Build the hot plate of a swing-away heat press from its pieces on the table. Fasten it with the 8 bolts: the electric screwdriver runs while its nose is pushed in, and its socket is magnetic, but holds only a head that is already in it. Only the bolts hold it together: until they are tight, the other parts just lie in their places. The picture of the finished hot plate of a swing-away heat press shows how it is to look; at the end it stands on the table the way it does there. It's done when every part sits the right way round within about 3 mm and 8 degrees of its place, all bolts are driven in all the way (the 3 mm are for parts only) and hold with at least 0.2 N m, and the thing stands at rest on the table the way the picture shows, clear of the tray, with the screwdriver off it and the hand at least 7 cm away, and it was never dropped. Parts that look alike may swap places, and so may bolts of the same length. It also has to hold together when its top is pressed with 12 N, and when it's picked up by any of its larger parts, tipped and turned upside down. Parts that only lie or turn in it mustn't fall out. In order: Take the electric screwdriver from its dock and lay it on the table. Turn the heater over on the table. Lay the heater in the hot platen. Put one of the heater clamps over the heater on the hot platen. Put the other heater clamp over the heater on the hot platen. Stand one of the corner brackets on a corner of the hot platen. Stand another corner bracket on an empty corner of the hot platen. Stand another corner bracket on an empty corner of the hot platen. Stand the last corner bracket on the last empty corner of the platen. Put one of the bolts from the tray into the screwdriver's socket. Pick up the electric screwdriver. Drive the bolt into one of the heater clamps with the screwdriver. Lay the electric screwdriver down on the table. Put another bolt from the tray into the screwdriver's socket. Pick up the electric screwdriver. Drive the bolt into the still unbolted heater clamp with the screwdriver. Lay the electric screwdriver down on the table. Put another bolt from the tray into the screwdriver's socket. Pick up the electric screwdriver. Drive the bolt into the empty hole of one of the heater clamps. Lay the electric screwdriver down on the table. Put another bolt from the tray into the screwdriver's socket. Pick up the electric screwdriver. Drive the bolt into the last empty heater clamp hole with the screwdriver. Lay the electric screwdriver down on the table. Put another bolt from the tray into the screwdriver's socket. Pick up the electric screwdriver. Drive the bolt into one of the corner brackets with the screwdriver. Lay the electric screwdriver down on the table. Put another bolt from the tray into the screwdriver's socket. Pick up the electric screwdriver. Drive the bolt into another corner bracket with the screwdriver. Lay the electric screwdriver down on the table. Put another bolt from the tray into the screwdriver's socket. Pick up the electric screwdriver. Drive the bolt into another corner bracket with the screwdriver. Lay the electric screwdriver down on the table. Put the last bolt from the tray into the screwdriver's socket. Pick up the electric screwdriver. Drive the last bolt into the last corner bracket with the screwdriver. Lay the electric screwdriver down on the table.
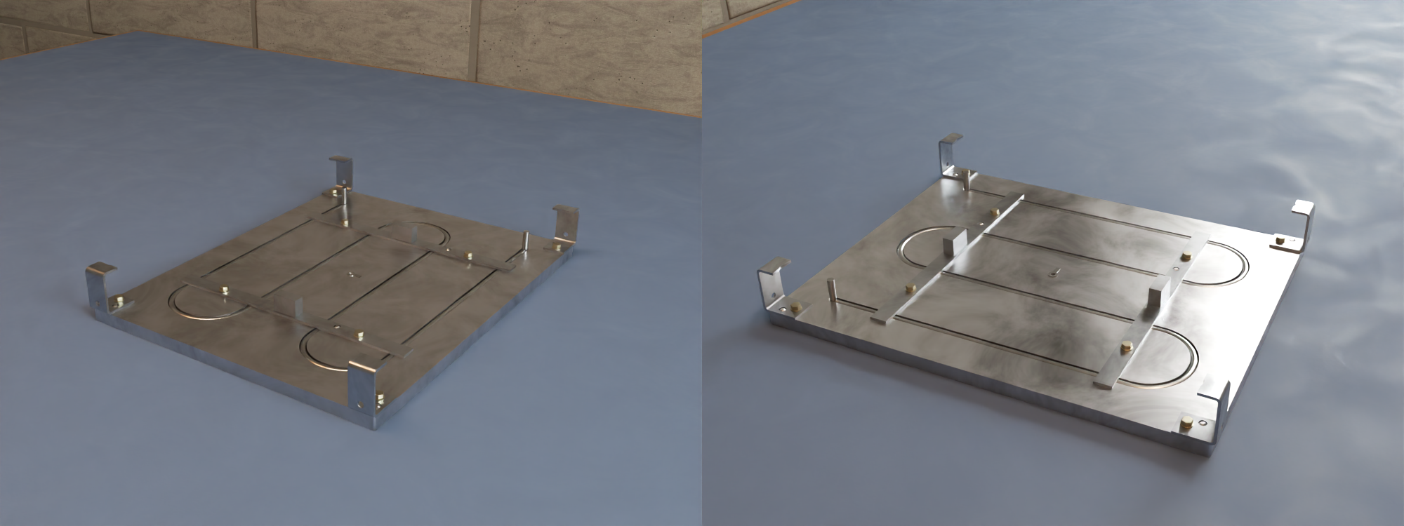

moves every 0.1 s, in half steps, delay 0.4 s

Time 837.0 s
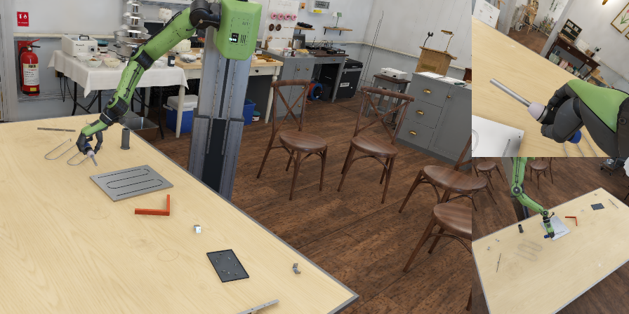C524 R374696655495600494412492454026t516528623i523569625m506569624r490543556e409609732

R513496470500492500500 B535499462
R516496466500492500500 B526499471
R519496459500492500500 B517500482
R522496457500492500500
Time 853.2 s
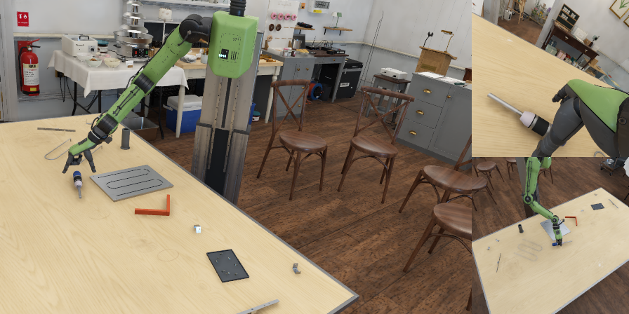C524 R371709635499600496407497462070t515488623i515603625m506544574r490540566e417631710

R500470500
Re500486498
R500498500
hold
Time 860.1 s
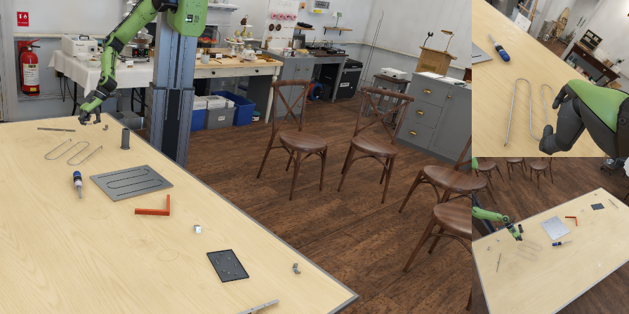C524 R349696729499600494432496427022t516521606i517573607m506544575r490540566e356614812

R488500510500502500500 B548496412
R493500507500502500500 B547496413
R500500500 B546496417
R504500490500498500500 B543496422
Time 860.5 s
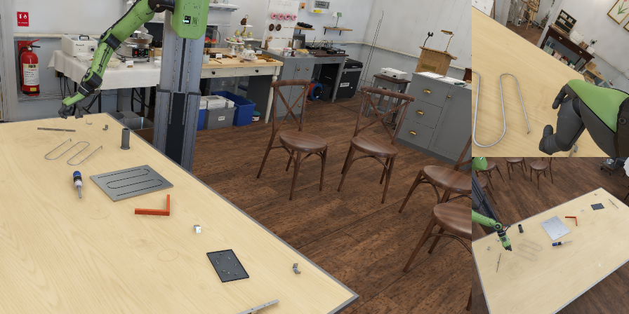C524 R324697741498600495415495448022t516521606i517573607m506544575r490540566e350611818

R507500483500496500500 B540496428
R508498475500494500500 B536497437
R510498467500494500500 B531497447
R511498457500492500500 B526498457
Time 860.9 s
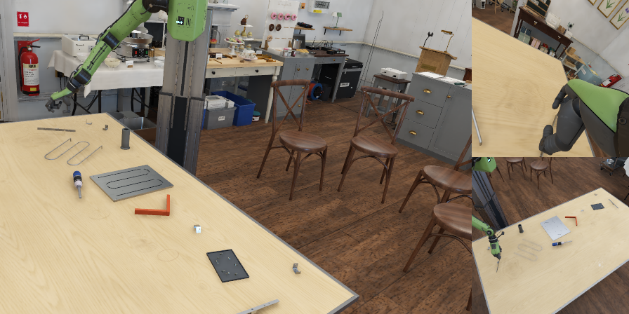C524 R304697755496600495404495471022t516521606i517573607m506544575r490540566e348610824

R514498456500492498500 B520498467
R514498452500490498500 B514499478
R515498450500490498500 B508499488
R515496450500490498500
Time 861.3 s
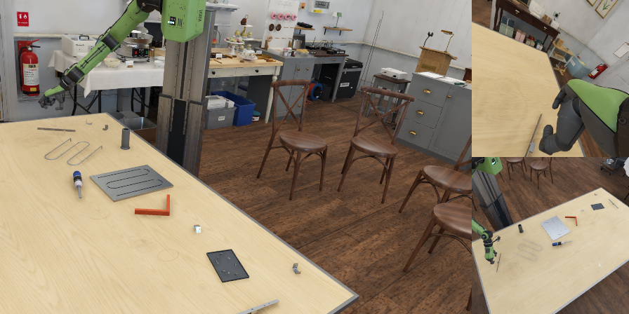C524 R294697761496600496401495485022t516521606i517573607m506544575r490540566e349612825

R513496458500492500500
R511498469500494500500
R507500485500496500500
hold
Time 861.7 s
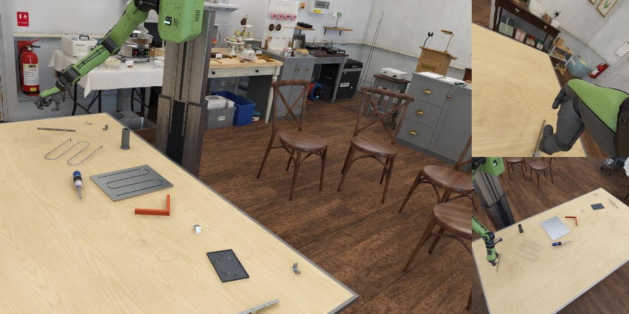C524 R292697754497600496401496483022t516521606i517573607m506544575r490540566e351616819

R500500498
hold
hold
hold
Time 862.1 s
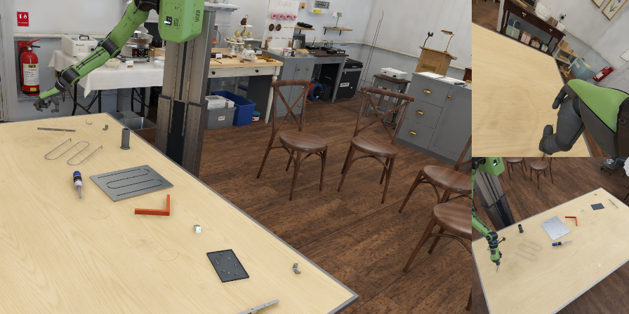C524 R294696749498600496402497479022t516521606i517573607m506544575r490540566e352618815

hold
B500500500
R504500499500498500500
R520498491502490500500
R541496485502482500500
R560490482504474501500
R570488480504468501500
R577486479504464501500
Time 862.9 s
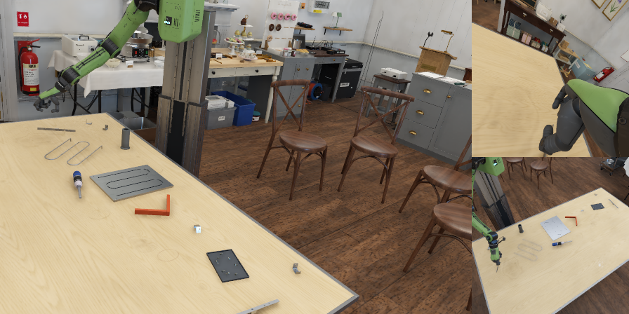C524 R294696749498600496402497478022t516521606i517573607m506544575r490540566e352618815

R581486479504464501500
R583484480502464502500
R585482478502464502500
R591478479500464502500
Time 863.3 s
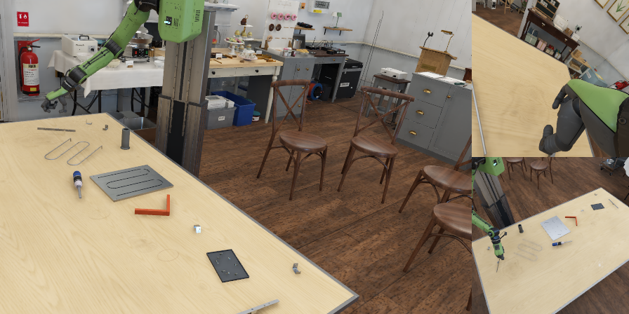C524 R307694745498600499409497459022t516521606i517573607m506544575r490540566e356619819

R594474482500464502500
R598474484497464504500
R594474486497466504500
R577476489496474501500
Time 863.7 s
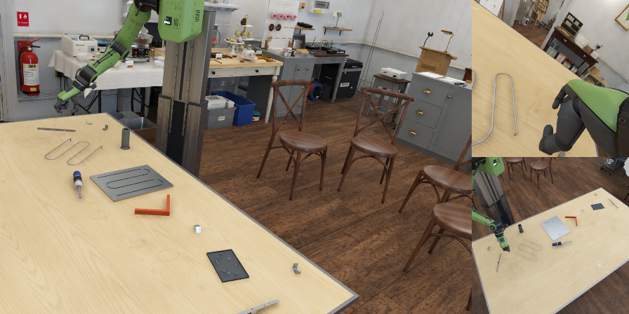C524 R323690740496600500423497437022t516521606i517573607m506544575r490540566e361621824

R556482493496482501500
R531492497
R512498500
hold
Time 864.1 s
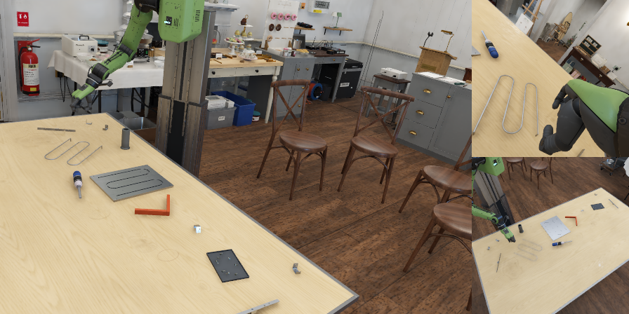C524 R341684737494600497441494420022t516521606i517573607m506544575r490540566e370623828

hold
hold
hold
R502506500
